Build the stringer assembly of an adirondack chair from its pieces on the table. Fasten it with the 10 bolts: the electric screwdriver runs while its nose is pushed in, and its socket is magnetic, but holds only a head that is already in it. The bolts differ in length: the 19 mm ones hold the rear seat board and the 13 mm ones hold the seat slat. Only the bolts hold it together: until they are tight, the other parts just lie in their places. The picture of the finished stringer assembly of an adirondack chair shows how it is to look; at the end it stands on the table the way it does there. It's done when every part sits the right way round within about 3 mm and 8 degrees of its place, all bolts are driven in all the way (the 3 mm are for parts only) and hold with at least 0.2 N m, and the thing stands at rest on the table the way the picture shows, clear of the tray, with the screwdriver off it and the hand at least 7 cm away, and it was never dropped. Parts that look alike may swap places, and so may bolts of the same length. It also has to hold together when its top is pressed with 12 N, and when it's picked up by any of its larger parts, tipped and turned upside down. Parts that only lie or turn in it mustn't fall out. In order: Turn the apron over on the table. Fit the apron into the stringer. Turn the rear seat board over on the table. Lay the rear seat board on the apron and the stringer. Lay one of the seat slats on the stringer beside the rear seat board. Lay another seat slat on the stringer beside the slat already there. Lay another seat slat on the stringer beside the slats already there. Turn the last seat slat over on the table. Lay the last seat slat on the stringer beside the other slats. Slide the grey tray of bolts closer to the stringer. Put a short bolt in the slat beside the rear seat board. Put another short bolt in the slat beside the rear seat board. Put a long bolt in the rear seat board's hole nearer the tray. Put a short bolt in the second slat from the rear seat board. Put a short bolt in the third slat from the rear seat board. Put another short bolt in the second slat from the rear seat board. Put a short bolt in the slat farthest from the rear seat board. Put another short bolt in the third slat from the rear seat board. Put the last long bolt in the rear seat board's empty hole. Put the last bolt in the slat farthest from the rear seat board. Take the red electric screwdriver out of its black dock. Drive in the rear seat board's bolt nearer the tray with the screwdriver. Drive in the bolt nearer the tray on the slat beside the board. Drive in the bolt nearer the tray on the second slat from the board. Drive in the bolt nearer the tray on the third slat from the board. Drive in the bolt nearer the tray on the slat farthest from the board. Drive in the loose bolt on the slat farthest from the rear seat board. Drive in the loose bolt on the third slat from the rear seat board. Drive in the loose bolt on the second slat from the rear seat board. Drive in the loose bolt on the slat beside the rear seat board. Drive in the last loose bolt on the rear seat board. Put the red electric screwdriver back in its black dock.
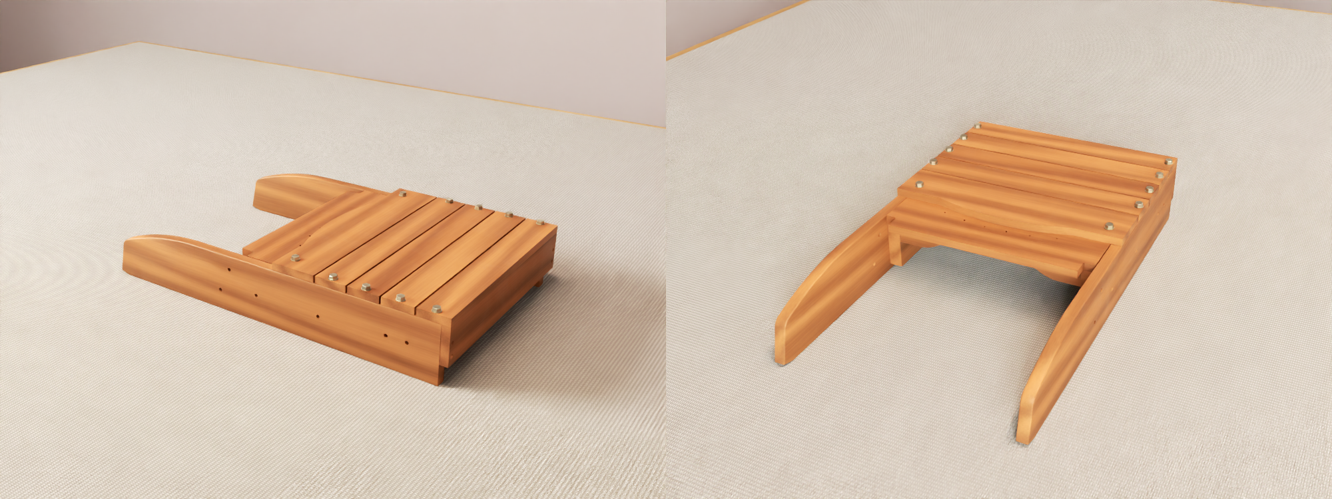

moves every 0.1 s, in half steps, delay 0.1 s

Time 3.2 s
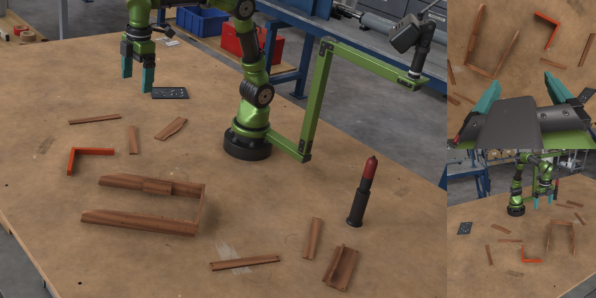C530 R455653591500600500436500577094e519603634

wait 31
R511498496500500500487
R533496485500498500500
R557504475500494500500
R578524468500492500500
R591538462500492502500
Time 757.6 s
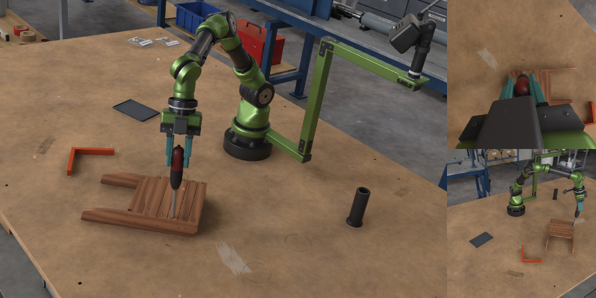C530 R489674527500596473400500497031e508614618

R498514500
hold
hold
R498514498
hold
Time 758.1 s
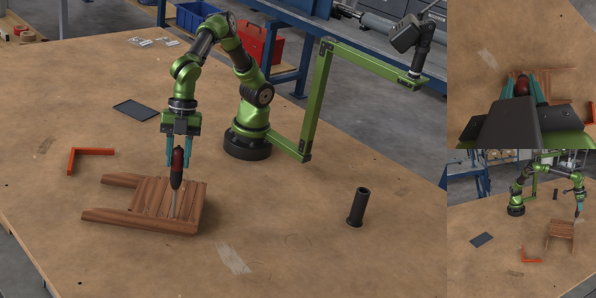C530 R489674527501596473400500497031e508614618

R498514500
hold
R498516500
hold
hold
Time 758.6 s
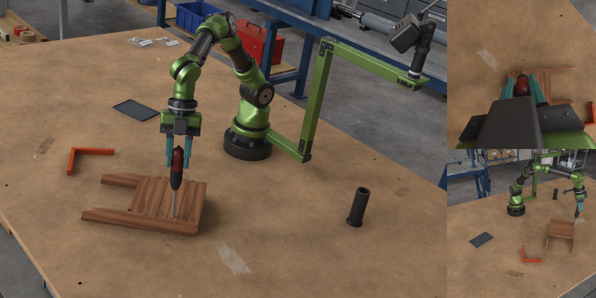C530 R489675527501596473400500496031e508614618

hold
R498516500
hold
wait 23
R498512502
R495506503498500498500
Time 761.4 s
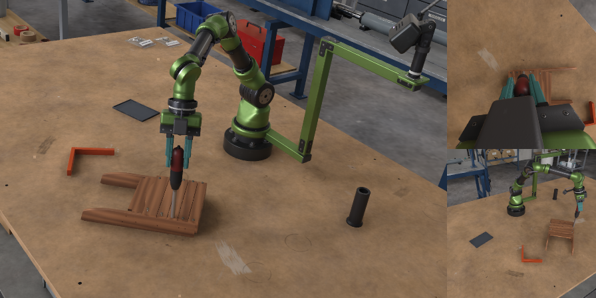C530 R489675527501596473400500497031e508614618

R486502512491500491500
R474502526483500481500
R462504532477500476500
R460506532478500474500
R460512532478500474500
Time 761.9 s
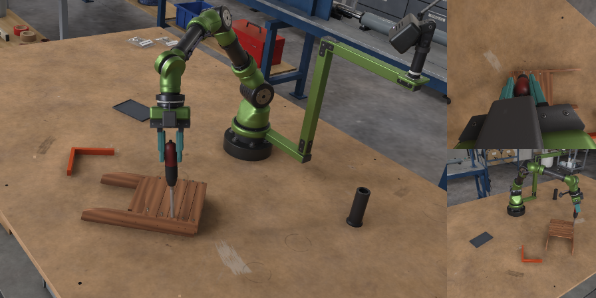C530 R483674532515590460401514496031e500614629

R464518533477500476500
R474516526483500481500
R483508516491500491500
R495500507496500497500
R497494504
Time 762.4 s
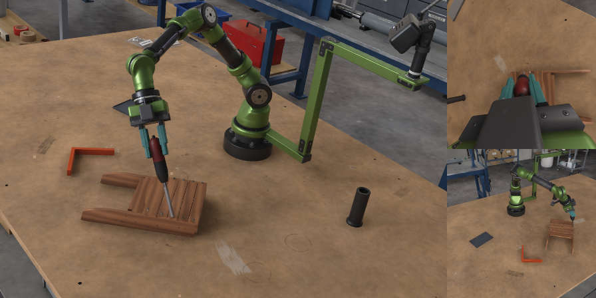C530 R476676539530578446405530492031e493617639

R500486502502500502500
R500480500505500505500
R505480495509500508500
R514482490514500512500
R522484487518500517500
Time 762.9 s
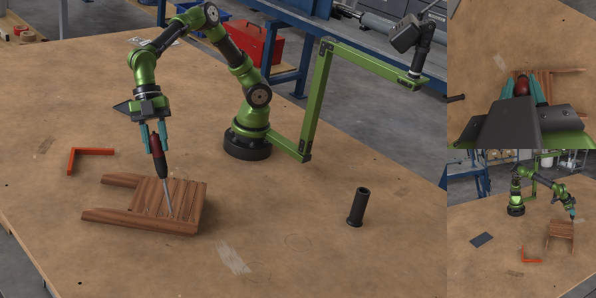C530 R477672538524584452403525494031e497614635

R527484484521502522500
R529486480523500524500
R532486479523500524500
R527492482517500521500
R521502485512498516500
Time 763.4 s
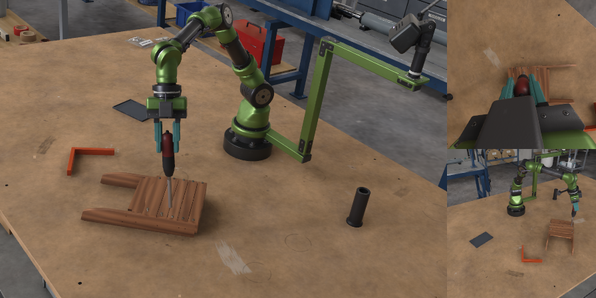C530 R484669534507595468400506497031e507611624

R513506492508498511500
hold
hold
hold
hold
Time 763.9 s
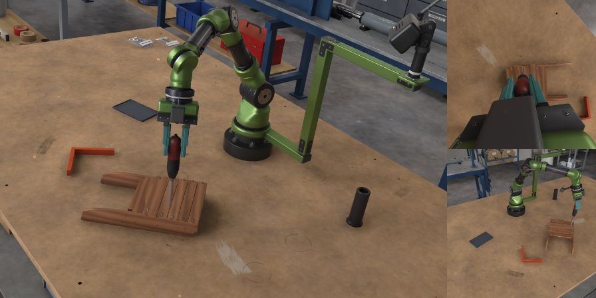C530 R487670532501596473400500496031e509611622

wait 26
R495498495
R488498488
R486500486498500500500
R486500486
R486502488498500500500
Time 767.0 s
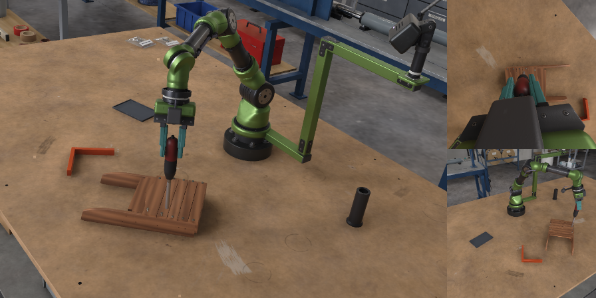C530 R484670530501596472400500496031e507614620

R488502488
R493502493
R496502497
R498502502
R500502502
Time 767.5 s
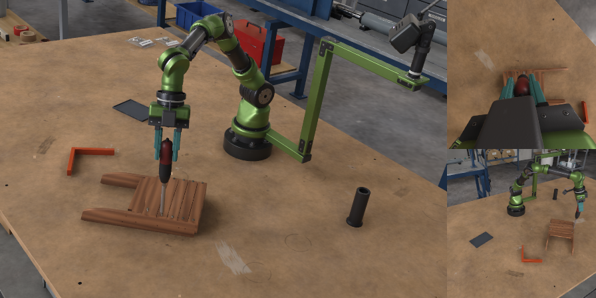C530 R482671528501596472400500496031e506615618

R500502500
R500502500
R500502500
R500502500
hold
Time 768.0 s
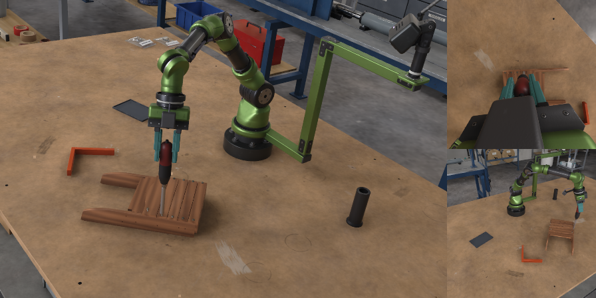C530 R482672528501596471400500496031e505615618

R502502498
hold
R500504500
R500506500
R500508500
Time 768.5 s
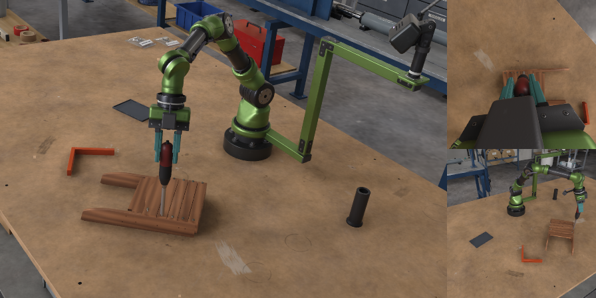C530 R482672528501596472400500496031e506615618

R500508500
R500508500
hold
R502508500
hold
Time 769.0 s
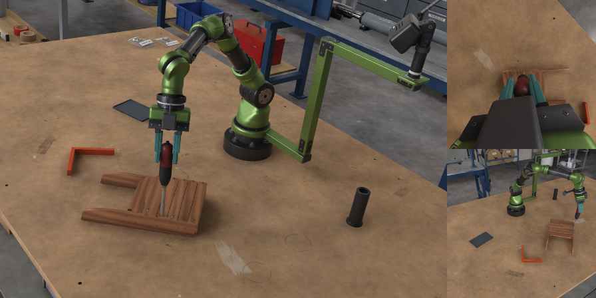C530 R482673528501596472400500496031e506615618

hold
hold
hold
R500508500
R500510500
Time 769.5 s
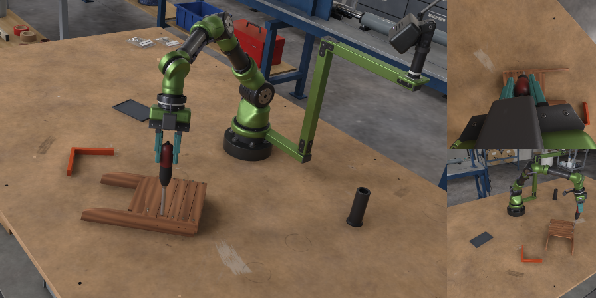C530 R483673528501596472400500496031e506615618

R500512500
R500512500
R500512500
R498514502
hold
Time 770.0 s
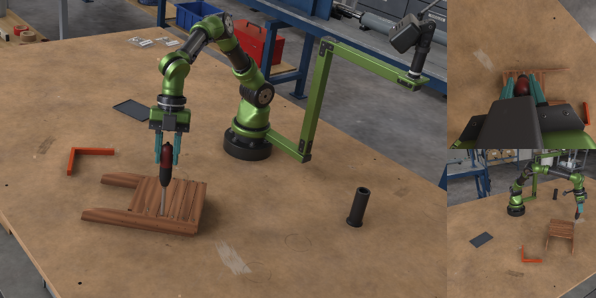C530 R483674528501596472400500496031e505615618

hold
hold
hold
R500512502
hold
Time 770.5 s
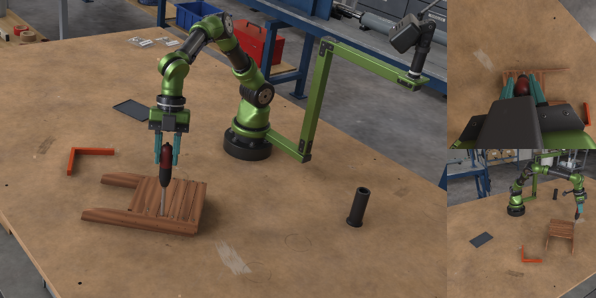C530 R482674528501596471400500496031e505615618

hold
hold
hold
hold
R500512500
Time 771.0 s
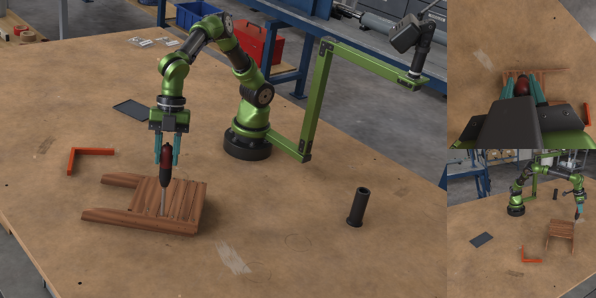C530 R482674528501596471400500496031e505615618

hold
R498512500
hold
R500512500
hold
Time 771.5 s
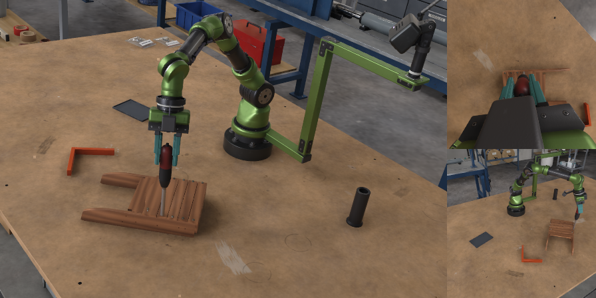C530 R482674528501596471400500496031e505615618

R500512500
R500514500
hold
hold
R500514502
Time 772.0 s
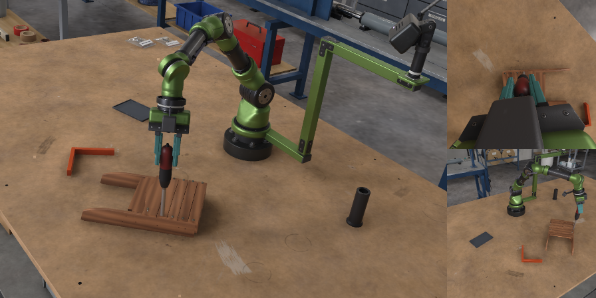C530 R482674528501596471400500496031e505615618

hold
hold
hold
hold
R498514500
